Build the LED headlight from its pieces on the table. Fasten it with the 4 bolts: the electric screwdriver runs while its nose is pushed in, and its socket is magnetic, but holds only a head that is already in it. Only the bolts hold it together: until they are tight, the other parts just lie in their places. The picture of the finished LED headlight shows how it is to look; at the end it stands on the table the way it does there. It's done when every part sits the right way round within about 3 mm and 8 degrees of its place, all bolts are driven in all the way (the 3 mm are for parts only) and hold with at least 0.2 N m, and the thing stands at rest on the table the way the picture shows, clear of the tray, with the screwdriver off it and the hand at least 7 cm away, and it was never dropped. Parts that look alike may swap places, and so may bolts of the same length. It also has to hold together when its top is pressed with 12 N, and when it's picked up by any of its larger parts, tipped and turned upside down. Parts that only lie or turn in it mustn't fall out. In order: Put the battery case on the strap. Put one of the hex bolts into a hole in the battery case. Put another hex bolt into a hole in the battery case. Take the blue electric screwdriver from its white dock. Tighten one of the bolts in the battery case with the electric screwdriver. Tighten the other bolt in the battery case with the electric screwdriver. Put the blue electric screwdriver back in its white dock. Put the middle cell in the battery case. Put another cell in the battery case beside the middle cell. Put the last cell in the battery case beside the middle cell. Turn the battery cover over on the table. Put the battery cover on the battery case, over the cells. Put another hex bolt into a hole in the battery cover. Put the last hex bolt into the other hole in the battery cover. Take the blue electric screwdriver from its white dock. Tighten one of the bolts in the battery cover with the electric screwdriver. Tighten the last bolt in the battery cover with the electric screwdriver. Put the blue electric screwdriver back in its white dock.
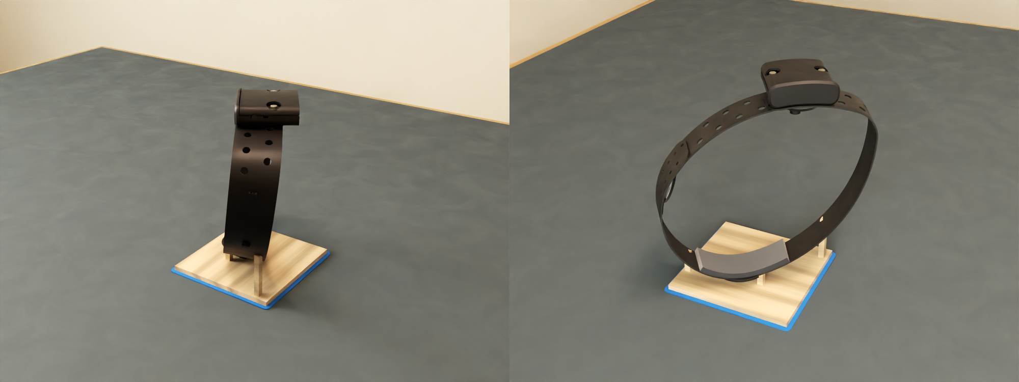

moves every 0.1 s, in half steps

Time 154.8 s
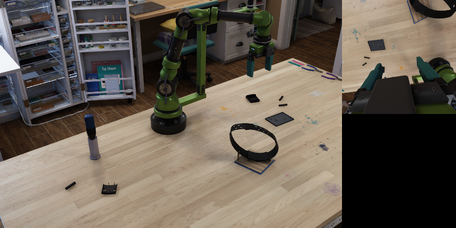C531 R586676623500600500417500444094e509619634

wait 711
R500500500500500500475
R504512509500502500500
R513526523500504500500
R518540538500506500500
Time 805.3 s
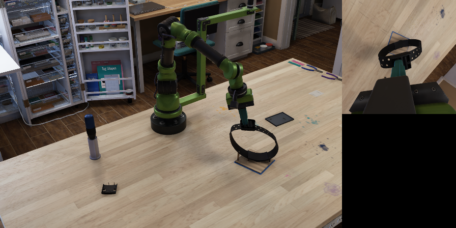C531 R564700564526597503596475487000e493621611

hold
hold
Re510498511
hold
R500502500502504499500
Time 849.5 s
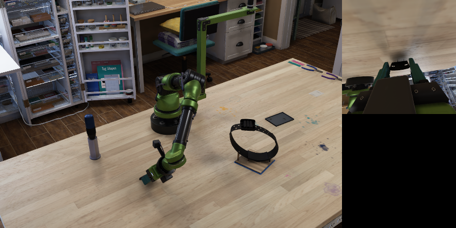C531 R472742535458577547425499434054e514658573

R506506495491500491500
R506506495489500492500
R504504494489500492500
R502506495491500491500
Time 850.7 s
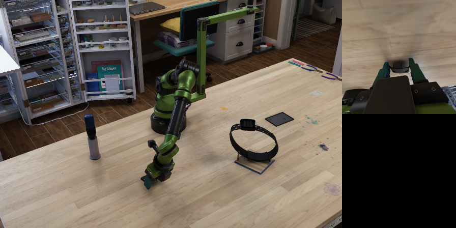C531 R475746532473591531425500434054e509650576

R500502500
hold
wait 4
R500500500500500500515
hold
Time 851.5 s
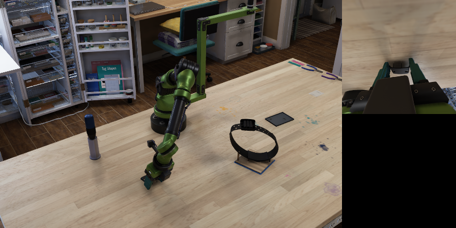C531 R475746532473592530425499434054e509650577

hold
hold
hold
hold
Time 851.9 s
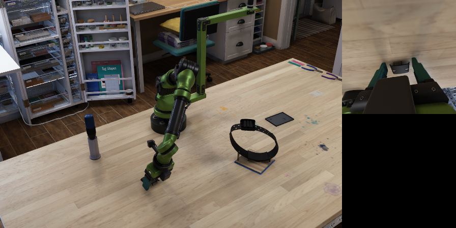C531 R475746532473592530425499434069e509650577

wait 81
R500492500
R498484501499500498500
R495480504493502495500
R492478506486504489500
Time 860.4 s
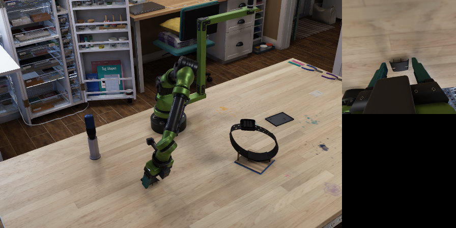C531 R474743532475593528425499434069e508647578

R491480509481506483500
R490486511477506480500
R488492512474506477500
R487496511474504477500
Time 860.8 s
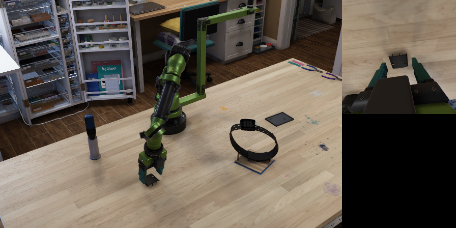C531 R472740535490599512422500438069e501637586

R489500510478504482500
R492502506485504487500
R495502503492502493500
hold
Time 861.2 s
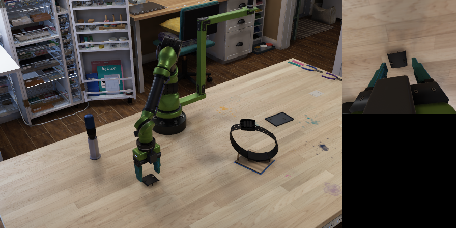C531 R470740536500600500420500440069e494632590

hold
hold
hold
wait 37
R503508501
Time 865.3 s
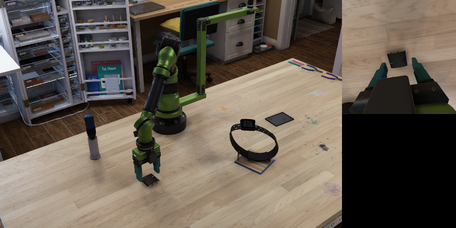C531 R470740536501600499420500440069e494632590

R504516503
R504518503
R503518501
R503516501
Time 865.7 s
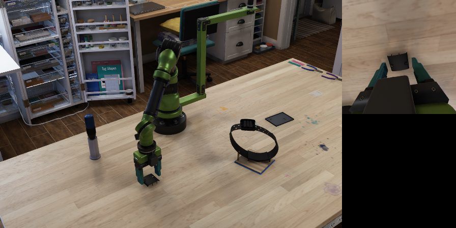C531 R471744536501600500420500440069e494633588

R500514500
R500512500
R500508500
R500504500
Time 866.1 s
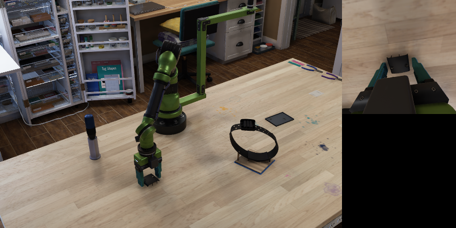C531 R471747536501600500420500440069e494635587

hold
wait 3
R500500500501498502483
hold
R500500500500500500500
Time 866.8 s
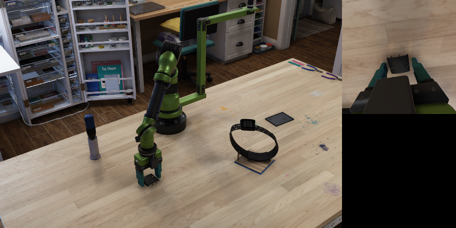C531 R471747536500600500421500439069e495635587

hold
hold
hold
hold
R500500500500500500497
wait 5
R500494500
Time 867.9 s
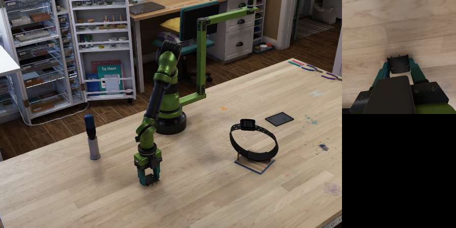C531 R471747536500600500421500439054e494635587

R500484500
R500478500
R500478500
R499482498
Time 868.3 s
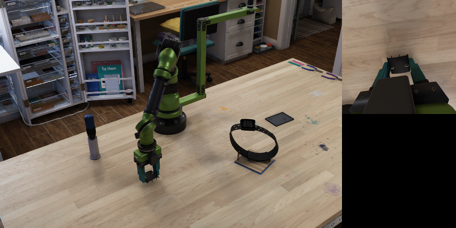C531 R471742536500600500421500439054e495633589

hold
hold
hold
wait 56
R508496503498496496500
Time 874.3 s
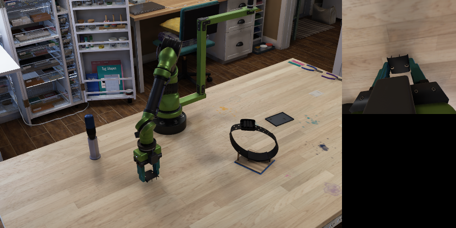C531 R471741536500600500421500439054e495633590

R519490507493488490500
R531482509490478483500
R541474511487472477500
R552464515483464475500
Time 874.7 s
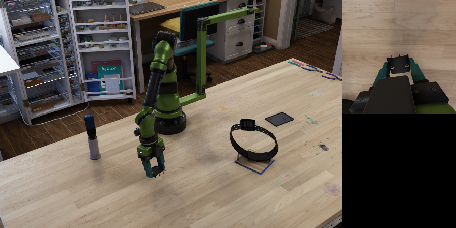C531 R479737539515599492433504426054e490628595

R563456516479458475500
R570452517476454478500
R575448517475452481500
R580444519477450484500
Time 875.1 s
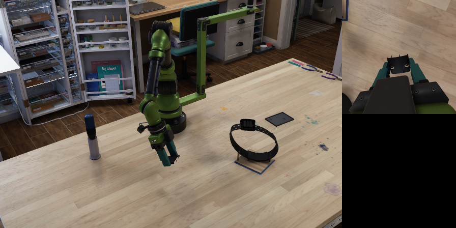C531 R495726542535592484464497407054e486622608

R583444520477452489500
R582444518478454495500
R582442514479454501500
R581442516481454507500
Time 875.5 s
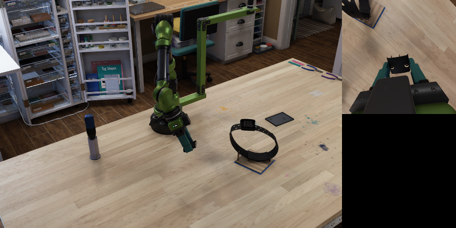C531 R513713546542589482498481402054e488618619

R581444516483456510500
R579448517486458513500
R578452520488458517500
R579454522492456520500
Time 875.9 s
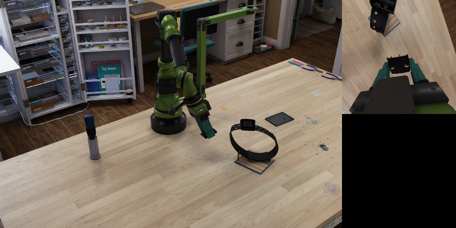C531 R530702550537592486533473409054e491617626

R583456525493456523500
R584460526496456524500
R581464530499454525500
R577472532501450526500
